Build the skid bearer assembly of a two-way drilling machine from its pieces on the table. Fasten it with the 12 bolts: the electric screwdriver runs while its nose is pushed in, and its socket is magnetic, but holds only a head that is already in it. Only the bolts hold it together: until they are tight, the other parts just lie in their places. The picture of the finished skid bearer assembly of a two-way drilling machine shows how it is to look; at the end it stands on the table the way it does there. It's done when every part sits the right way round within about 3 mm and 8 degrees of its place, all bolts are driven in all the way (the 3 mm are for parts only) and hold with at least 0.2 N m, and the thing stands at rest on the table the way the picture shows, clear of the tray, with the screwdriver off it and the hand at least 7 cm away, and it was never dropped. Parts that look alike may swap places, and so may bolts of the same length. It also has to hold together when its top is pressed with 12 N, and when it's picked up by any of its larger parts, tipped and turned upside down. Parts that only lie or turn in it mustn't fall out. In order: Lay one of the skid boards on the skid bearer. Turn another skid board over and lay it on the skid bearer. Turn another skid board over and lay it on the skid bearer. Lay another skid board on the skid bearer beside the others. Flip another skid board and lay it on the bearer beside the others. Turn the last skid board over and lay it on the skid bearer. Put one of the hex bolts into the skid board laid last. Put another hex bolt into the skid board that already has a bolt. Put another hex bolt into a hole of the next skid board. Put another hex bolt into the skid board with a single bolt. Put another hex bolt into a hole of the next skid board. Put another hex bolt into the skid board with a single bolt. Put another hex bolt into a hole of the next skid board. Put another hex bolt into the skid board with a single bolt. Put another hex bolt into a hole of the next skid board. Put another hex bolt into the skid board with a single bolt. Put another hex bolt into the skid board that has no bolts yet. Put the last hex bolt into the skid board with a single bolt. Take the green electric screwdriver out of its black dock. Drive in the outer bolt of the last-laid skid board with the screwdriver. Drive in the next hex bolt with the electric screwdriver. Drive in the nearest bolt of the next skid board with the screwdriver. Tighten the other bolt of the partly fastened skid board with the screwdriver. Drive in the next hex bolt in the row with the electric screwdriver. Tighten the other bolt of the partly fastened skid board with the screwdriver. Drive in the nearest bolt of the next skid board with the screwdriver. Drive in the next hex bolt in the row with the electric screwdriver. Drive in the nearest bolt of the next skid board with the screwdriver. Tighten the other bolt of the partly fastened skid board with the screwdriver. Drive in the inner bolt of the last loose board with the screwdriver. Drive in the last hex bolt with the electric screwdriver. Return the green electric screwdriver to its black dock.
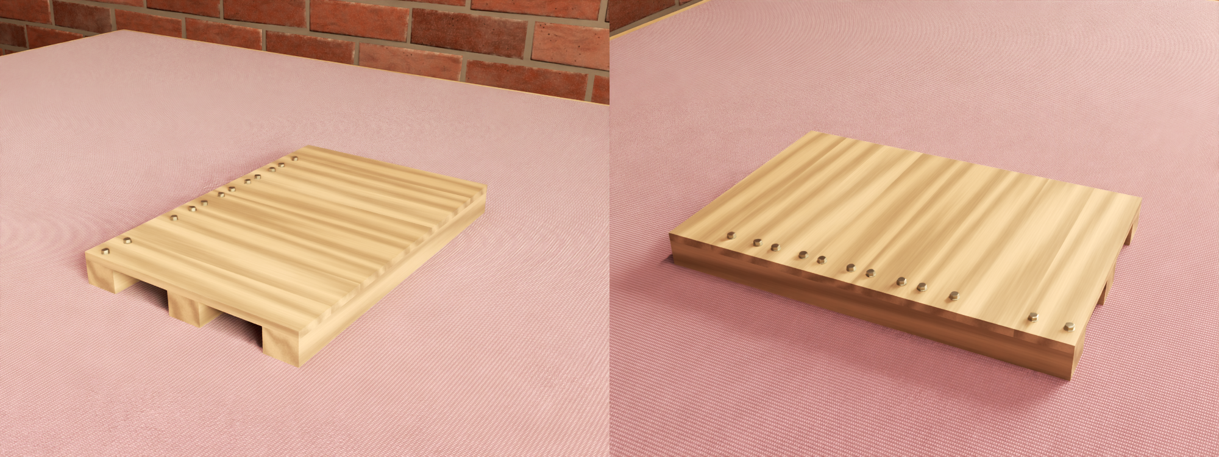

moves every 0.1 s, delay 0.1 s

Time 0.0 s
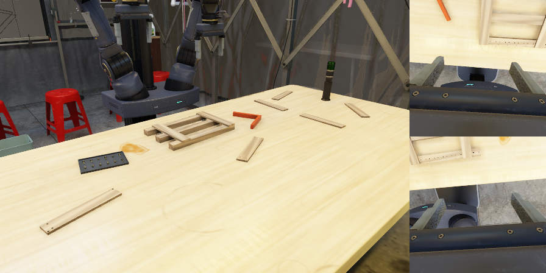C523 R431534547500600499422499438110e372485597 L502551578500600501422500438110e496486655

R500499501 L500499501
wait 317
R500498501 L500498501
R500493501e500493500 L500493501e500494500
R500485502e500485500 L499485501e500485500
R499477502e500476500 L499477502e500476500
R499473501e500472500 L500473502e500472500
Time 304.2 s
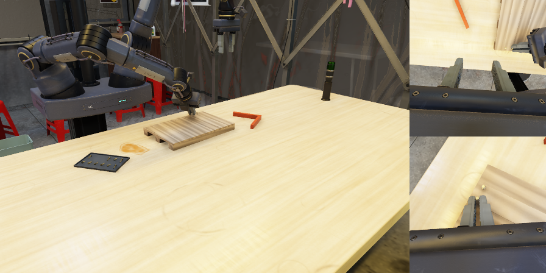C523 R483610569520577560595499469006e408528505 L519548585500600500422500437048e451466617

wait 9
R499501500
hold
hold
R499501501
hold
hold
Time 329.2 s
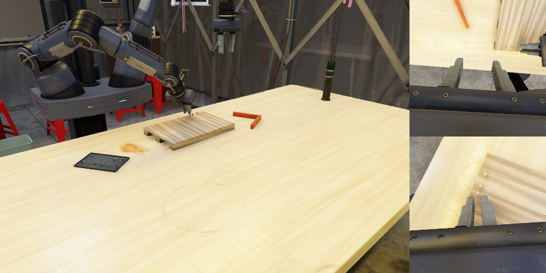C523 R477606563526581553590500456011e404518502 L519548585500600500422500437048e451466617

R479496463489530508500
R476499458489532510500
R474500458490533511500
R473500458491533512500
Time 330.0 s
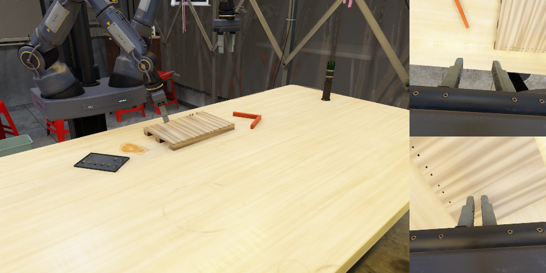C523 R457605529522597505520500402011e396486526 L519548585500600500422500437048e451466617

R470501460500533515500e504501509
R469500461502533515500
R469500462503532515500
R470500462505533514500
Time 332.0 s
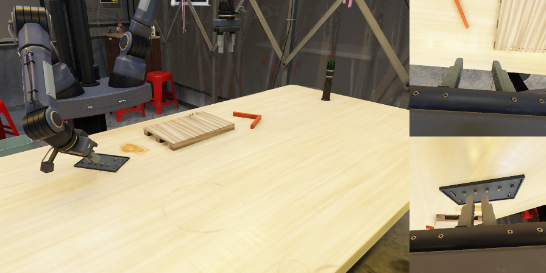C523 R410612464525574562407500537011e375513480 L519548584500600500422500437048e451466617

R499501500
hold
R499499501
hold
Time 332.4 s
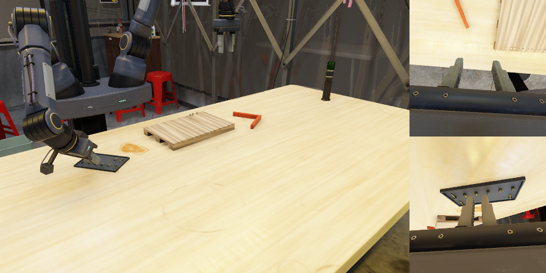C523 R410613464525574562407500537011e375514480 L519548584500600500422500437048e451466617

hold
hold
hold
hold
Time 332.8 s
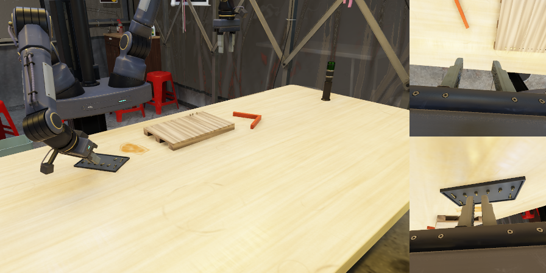C523 R410613464525575562407500537011e375514480 L519548584500600500422500437048e451466617

hold
hold
hold
hold
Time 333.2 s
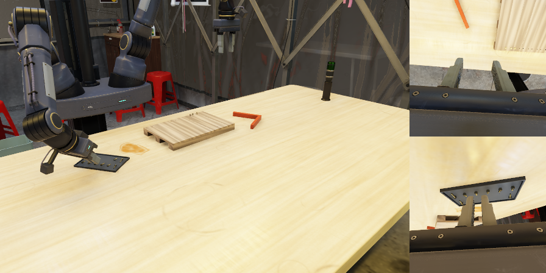C523 R410613464525575562407500537011e375514480 L519548584500600500422500437048e451466617

hold
hold
hold
hold
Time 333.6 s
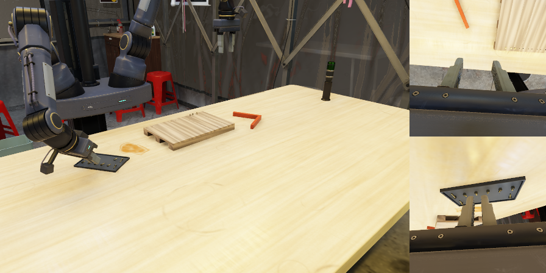C523 R410613464525575562407500537011e375514480 L519548584500600500422500437048e451466617

hold
hold
hold
hold
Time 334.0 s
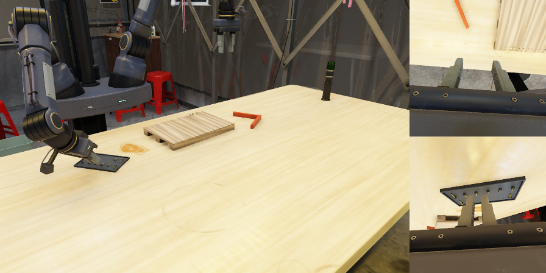C523 R410613464525575562407500537011e375514480 L519548584500600500422500437048e451466617

hold
hold
hold
hold
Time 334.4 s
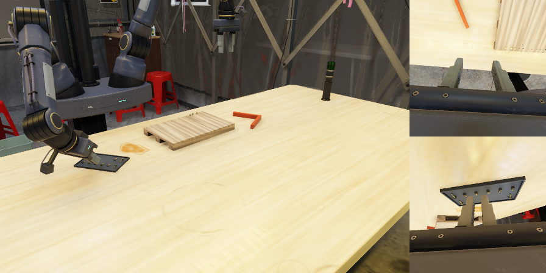C523 R410613464525575562407500537011e375514480 L519548584500600500422500437048e451466617

hold
hold
hold
hold
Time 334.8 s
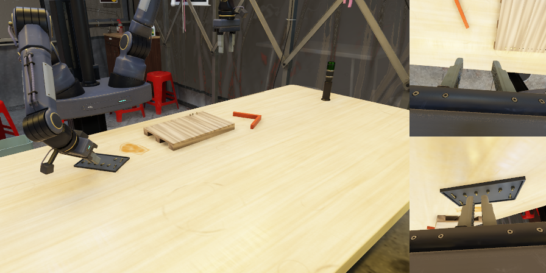C523 R410613464525575562407500537011e375514480 L519548584500600500422500437048e451466617

hold
hold
R500501502
R502503504500499499500
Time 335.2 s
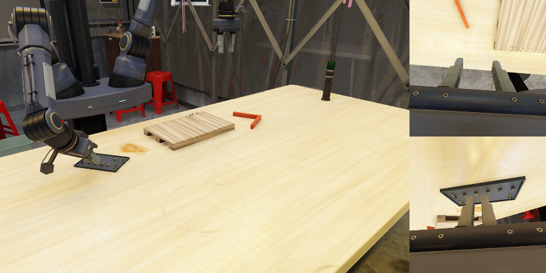C523 R410613464525575562407500537011e375514480 L519548584500600500422500437048e451466617

R504507507500498499500
R505510511500497500500
R504511512500497500500e510507503
R503508509
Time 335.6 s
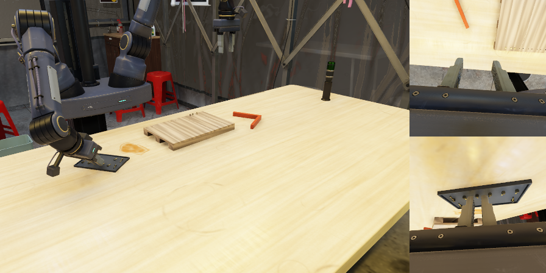C523 R412616467523574563406500534011e376515480 L519548584500600500422500437048e451466617

R501504504
hold
hold
R499500501
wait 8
R499499501
hold
R500500501
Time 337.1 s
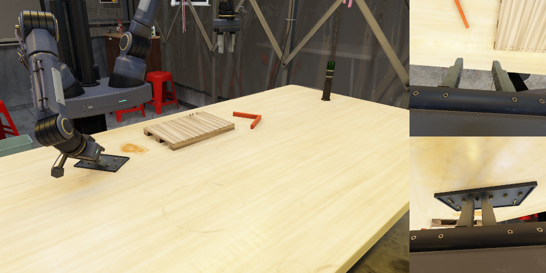C523 R412618469523574563406500534011e378516481 L519548584500600500422500437048e451466617

hold
R500500501
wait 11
R499500501500500500489
hold
hold
hold
hold
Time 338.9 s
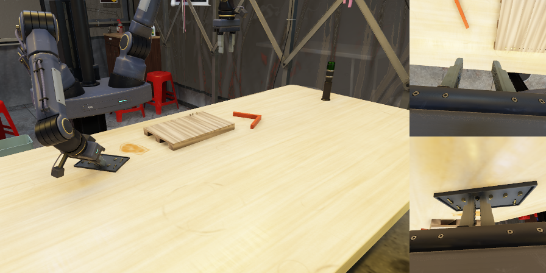C523 R412618469522574563406500533006e378516481 L519548584500600500422500437048e451466617

hold
hold
Re508503504
Re513504507
Re513504507
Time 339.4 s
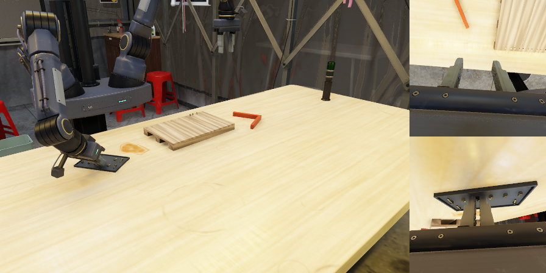C523 R412618469523574563406500534006e379516481 L519548584500600500422500437048e451466617

R500498501
R500495501
R501490502498500499500e497488502
R502484504495500499500
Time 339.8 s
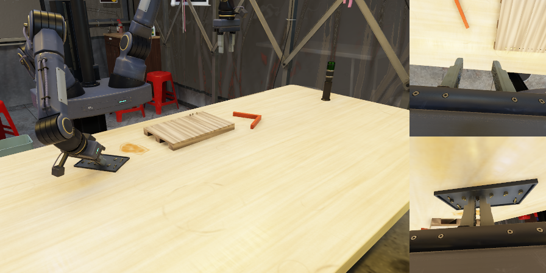C523 R413617469523574563406500534006e383516483 L519548584500600500422500437048e451467617

R506478509488499498500
R510474516482499496500
R516472523476500495500
R520476529473500494500
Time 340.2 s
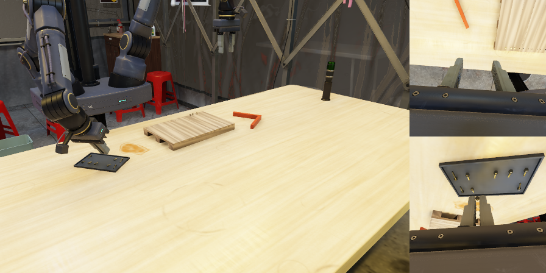C523 R416608474526584548406511532006e382501491 L519548585500600500422500437048e451466617

R525484536471498493500
R526492541471496493500
R526497542473495494500
R527497544474493494500
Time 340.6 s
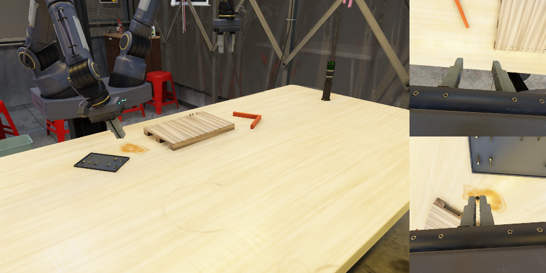C523 R427602489533594512407531520006e380481510 L519548585500600500422500437048e451466617

R527498543476491495500
R528499544477489496500
R528500544478487497500
R527499545479485497500
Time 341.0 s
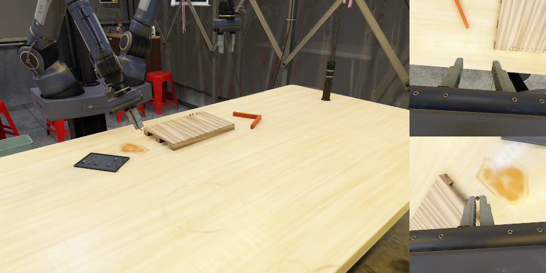C523 R439602507540591486408539495006e384477524 L519548585500600500422500437048e451466617

R527499547480484498500
R528499547482482499500
R528498548483480501500
R527498548483478502500
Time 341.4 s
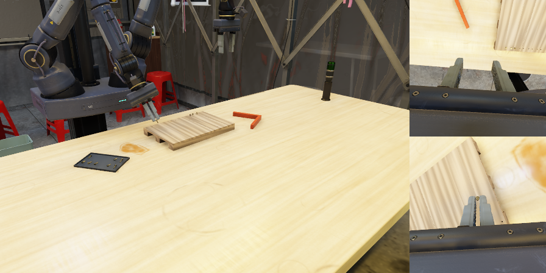C523 R451602527546584472414535462006e394479547 L519548585500600500422500437048e451466617

R528498550484476502500
R528498548485475503500
R528499548486474504500
R527501548487473504500
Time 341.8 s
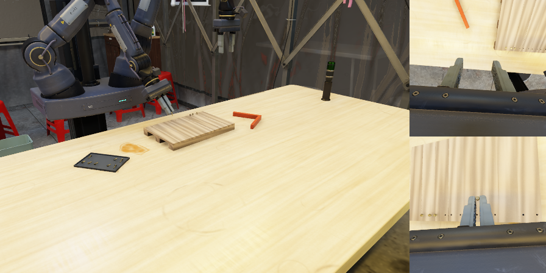C523 R464601547553580470433518428006e395487579 L519548585500600500422500437048e451466617

R523507542488475503500
R519511533490479502500
R512514523494484501500
R507514514496489501500
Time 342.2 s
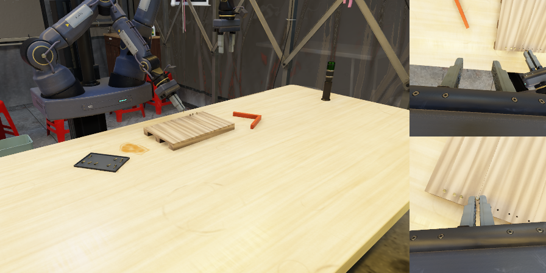C523 R473605563558578476460502408006e393497595 L519548585500600500422500437048e451466617

R502510505e510503489
R500506501
hold
hold
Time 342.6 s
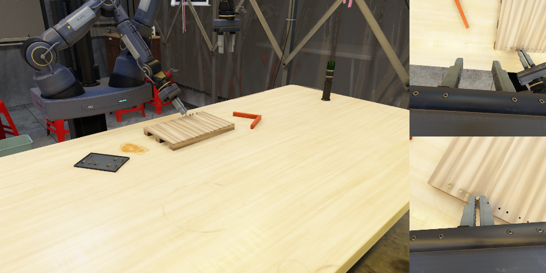C523 R475609565559578478466500406006e397499591 L519548585500600500422500437048e451466617

hold
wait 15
R498500499
hold
R498501498499500500500
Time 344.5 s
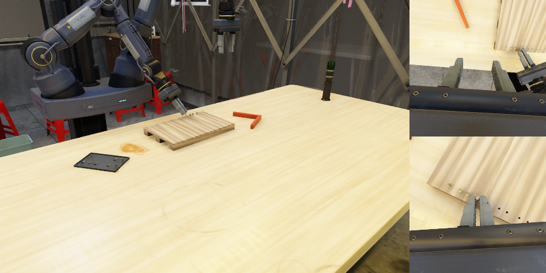C523 R475609565559578478466500406006e397499591 L519548585500600500422500437048e451466617

R499501498
R499502499
R498501499
R498501499
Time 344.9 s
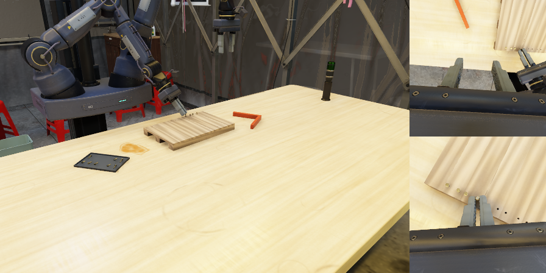C523 R475610565559578478466499406006e398499591 L519548585500600500422500437048e451466617

R499501499
hold
R499501500
hold
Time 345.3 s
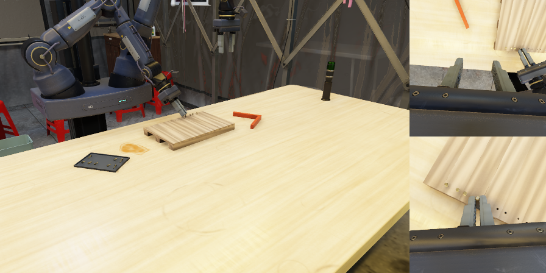C523 R475610564559577478466499406006e399499590 L519548585500600500422500437048e451466617

hold
hold
hold
hold
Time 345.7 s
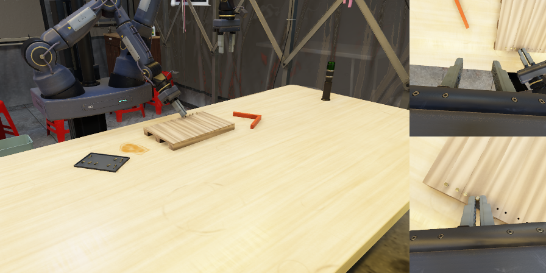C523 R474611564559578478466499406006e399499590 L519548585500600500422500437048e451466617

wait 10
R499500500
R499500500500500500514
R499500500500500500505
hold
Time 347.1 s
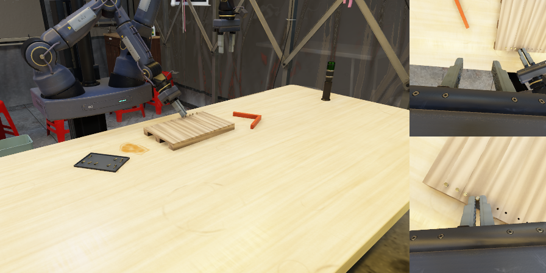C523 R475611564559578478466499406006e399500590 L519548585500600500422500437048e451466617

hold
hold
hold
hold
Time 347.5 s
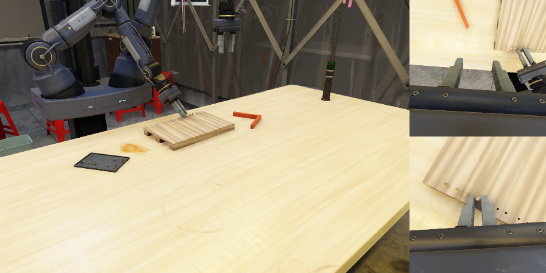C523 R475611564559578478466499406011e399500590 L519548585500600500422500437048e451466617

R498497500
R497494499
R496490496502502499500
R493487490505506499500
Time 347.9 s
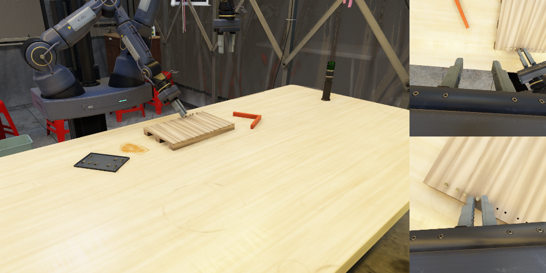C523 R474610564559578478466499406011e398499590 L519548585500600500422500437048e451466617

R489486481510512498500
R484489471514516498500e505475449
R478493461518520497500
R475496456520522497500
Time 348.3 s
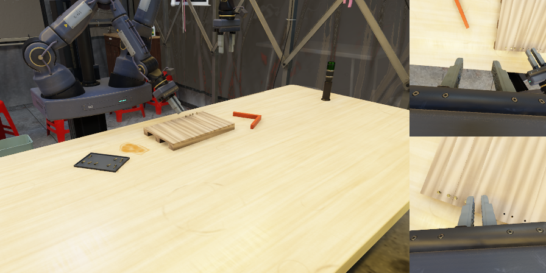C523 R470605557558579479452512413011e398490577 L519548585500600500422500437048e451466617

R474498453521523497500
R474500453520521498500
R474500453520520499500
R474500454520518501500
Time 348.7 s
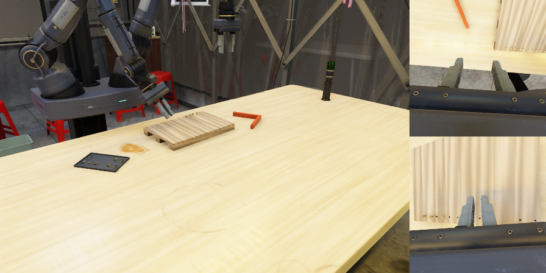C523 R460604538555582484429536439011e397484539 L519548584500600500422500437048e451466617

R474501454520517502500
R473501454519516503500
R472500454519515504500
R473500457520513505500
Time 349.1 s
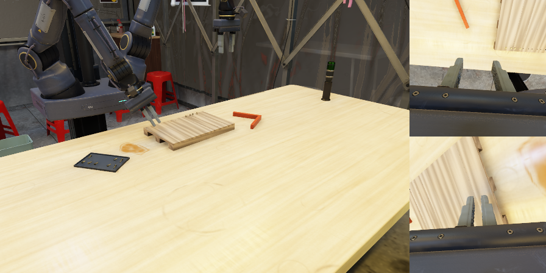C523 R449604518551586495417547471011e385484512 L519548585500600500422500437048e451466617

R473501456520512506500
R473501456521511507500
R473500456522510509500
R473499456524509511500
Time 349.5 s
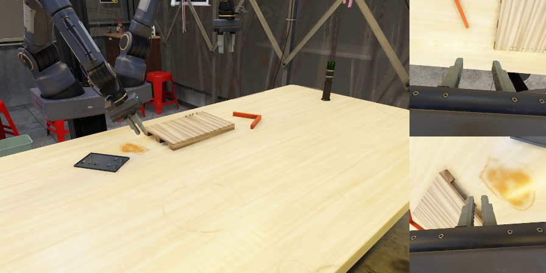C523 R438605500544589512410544500011e375484502 L519548585500600500422500437048e451466617

R472500458525506513500
R473503461526504514500
R476507467526502514500
R479511473524501513500
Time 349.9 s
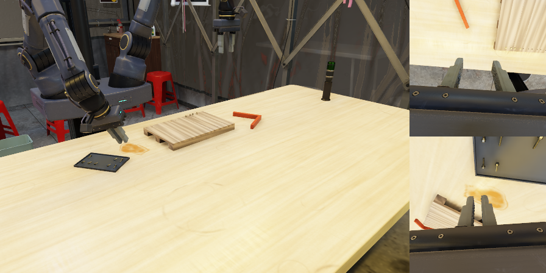C523 R427605482531587540405523522011e376492494 L519548585500600500422500437048e451466617

R484515481518500510500
R489515488513500507500
R495510496507500503500
R498506500503500501500
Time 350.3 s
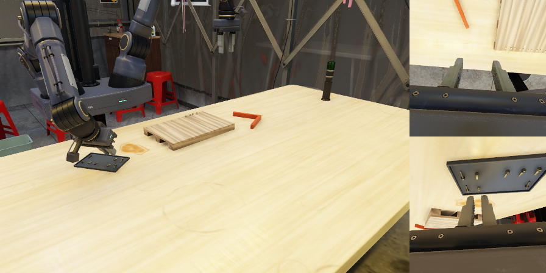C523 R420611472518576562404502527011e380511484 L519548584500600500422500437048e451466617

hold
hold
hold
hold
hold
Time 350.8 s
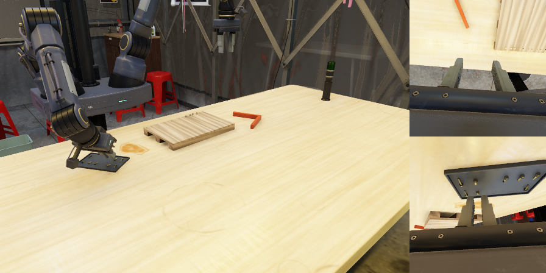C523 R419612472518575564404500527011e380514483 L519548584500600500422500437048e451466617

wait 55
R500501502
R500504505
R502508510
R503511513
R502510512
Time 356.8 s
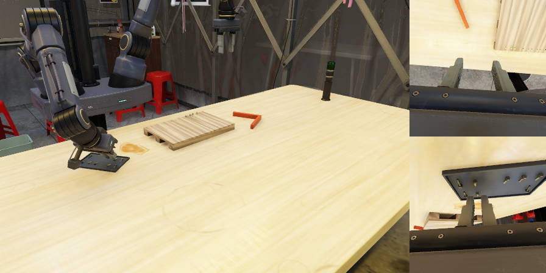C523 R420614474518575564404500527011e381514483 L519548584500600500422500437048e451466617

R501508508
R500504504
hold
hold
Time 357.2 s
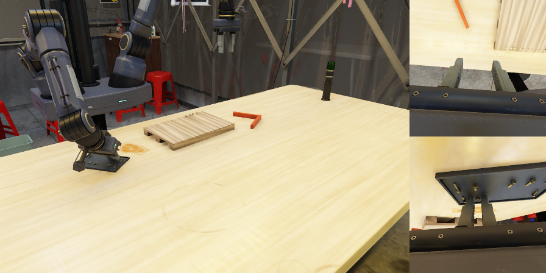C523 R421618478518575564404500527011e382515483 L519548584500600500422500437048e451466617

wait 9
R499500501500500500489
hold
hold
hold
hold
hold
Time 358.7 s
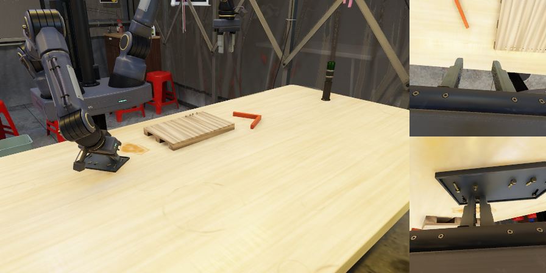C523 R421618478518574564404500527006e382515483 L519548585500600500422500437048e451466617

hold
R499498500
R500496500
R502492502499499498500
R506489506497497496500
R515487512493494493500
